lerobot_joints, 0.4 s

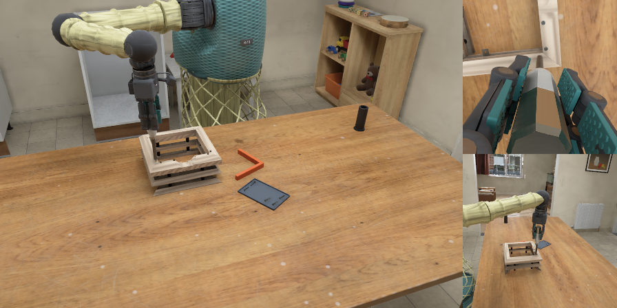R joints 99 79 88 99 -86 -96 -39, 663 -589 258, -1 3 -100, 86 -51 -2, 31. Torso joints 628. Base. Camera 1705 -862 816, -74 39 -54, 46 89 1
{"j1.pos": 99.2, "j2.pos": 78.9, "j3.pos": 87.6, "j4.pos": 98.9, "j5.pos": -85.6, "j6.pos": -96.0, "j7.pos": -39.1, "grip.pos": 28, "t1.pos": 628.4, "forward.pos": 0.0, "left.pos": 0.0, "turn_left.pos": 0.0}

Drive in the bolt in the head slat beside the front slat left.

{"j1.pos": 98.9, "j2.pos": 79.0, "j3.pos": 87.2, "j4.pos": 99.2, "j5.pos": -85.8, "j6.pos": -95.4, "j7.pos": -39.1, "grip.pos": 1, "t1.pos": 628.1, "forward.pos": 0.0, "left.pos": 0.1, "turn_left.pos": 0.0}
